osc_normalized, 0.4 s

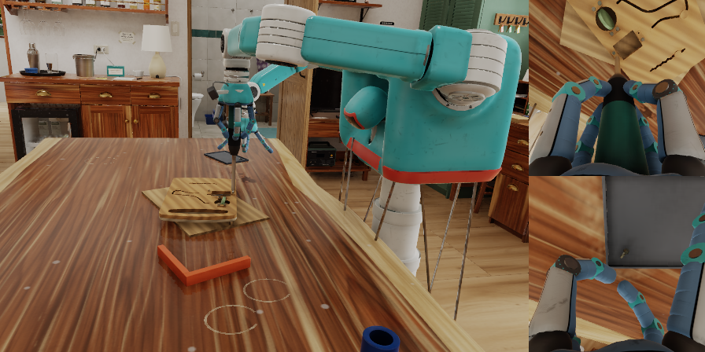R 359 -500 793, 0 0 -100, -20 -98 0, 7, tips 0 -10 111, 93 0 111, 0 10 111, -92 0 112. L 422 -71 948, 0 1 -100, 100 8 1, 24, tips 0 19 122, 17 0 122, 0 -19 123, -21 0 123. Base. Camera 477 953 1166, -12 -95 -30, -99 12 5

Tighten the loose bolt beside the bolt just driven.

[0.000, 0.000, 0.000, 0.000, 0.000, 0.000, 0.88, 0.000, 0.000, 0.000, 0.000, 0.000, 0.000, 0.000, 0.000, 0.000, 0.000, 0.000, 0.000, 0.001, 0.013, 0.021, 0.001, 0.002, -0.042, 0.85, 0.000, 0.006, 0.003, 0.000, 0.000, 0.000, 0.000, 0.000, 0.000, 0.000, 0.000, 0.000, 0.000, 0.000, 0.000]
